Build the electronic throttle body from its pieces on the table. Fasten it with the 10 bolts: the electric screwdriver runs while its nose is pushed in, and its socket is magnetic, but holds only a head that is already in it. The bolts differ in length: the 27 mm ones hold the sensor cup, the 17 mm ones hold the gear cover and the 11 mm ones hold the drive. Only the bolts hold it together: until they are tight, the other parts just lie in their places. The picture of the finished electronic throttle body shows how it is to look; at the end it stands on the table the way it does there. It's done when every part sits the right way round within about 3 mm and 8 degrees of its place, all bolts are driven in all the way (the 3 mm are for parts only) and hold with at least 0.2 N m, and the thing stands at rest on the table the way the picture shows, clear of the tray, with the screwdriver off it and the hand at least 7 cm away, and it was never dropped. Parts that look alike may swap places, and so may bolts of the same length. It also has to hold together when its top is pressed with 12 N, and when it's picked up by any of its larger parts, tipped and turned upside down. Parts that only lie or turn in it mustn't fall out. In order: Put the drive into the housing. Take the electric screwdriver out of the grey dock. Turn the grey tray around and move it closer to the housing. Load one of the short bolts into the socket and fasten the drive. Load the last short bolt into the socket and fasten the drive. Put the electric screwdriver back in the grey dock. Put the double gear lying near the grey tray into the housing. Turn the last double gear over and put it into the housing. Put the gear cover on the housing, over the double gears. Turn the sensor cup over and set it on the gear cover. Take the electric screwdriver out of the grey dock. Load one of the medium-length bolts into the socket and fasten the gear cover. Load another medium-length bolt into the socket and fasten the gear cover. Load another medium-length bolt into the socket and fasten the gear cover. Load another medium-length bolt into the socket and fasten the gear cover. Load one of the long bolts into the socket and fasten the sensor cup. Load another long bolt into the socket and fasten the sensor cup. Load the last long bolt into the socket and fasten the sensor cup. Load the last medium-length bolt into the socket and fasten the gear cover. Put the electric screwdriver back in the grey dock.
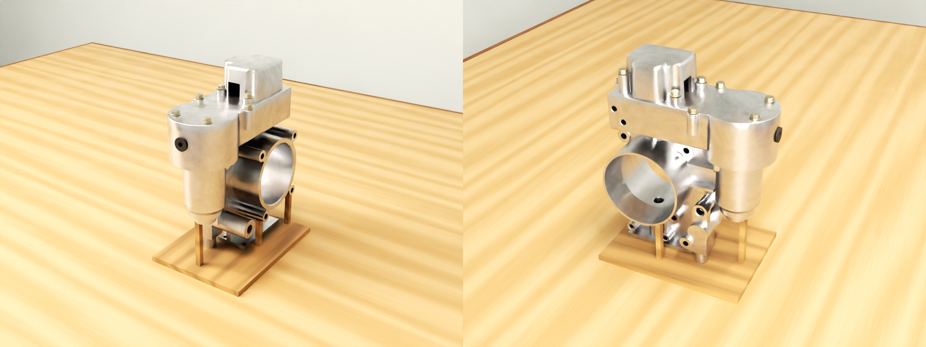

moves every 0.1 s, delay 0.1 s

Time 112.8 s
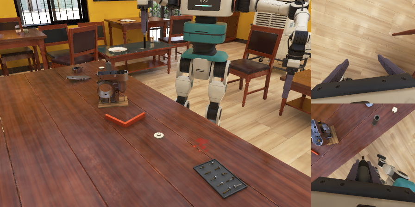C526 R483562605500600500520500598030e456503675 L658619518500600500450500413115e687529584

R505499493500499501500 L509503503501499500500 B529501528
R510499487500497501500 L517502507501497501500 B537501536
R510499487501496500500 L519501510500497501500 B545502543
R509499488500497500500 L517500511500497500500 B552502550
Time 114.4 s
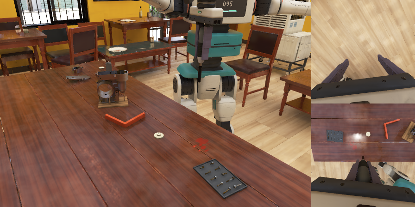C526 R543562464500600500454500589030e480502503 L734620507500600501517501401115e716528576

R489498504500503500500 L494500486499503500500 B529501528
R486499505500503500500 L492499484500503500500 B520500520
R484499505499503500500 L491499481500503500500 B511500511
R483499505499504500500 L490499479500504499500 B503500502
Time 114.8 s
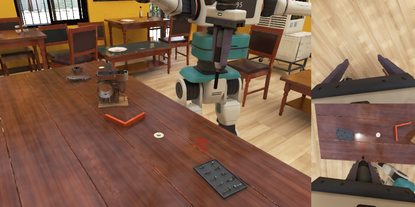C526 R553562449500600500449500586030e487503484 L742620502499600500521500402115e719529570

R483498506500504500500 L490499479500504499500 B500500493
R483498505500504500500 L490499479500504500500 B500500485
R483499504501504500500 L489500479500504500500 B500500477
R484500504501504500500 L489500480500504500500 B501500470
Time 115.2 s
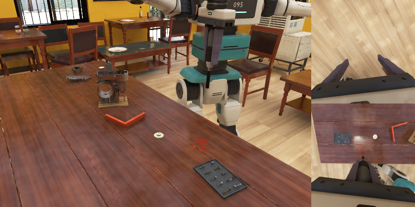C526 R544562451500600499456500590030e480504489 L736619489500600500514500401115e718530558

R485499506500503500500 L489499482500503500500 B501500462
R486499506500503500500 L489500483500503500500 B501500455
R486499506500503500500 L488500484499503499500 B501500449
R487499506500503500500 L488500486499503499500 B501500443
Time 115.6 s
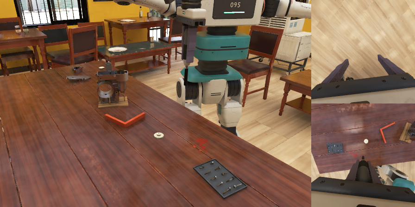C526 R524562459500600500472500596030e466506505 L719620464499600501497501400115e711531536

R489499506500503500500 L488500487500503500500 B501500437
R490499507500503500500 L488500488500503500500 B501500432
R491499507500503500500 L489500490500502500500 B501500428
R493499506 L491500493500502500500 B501500425
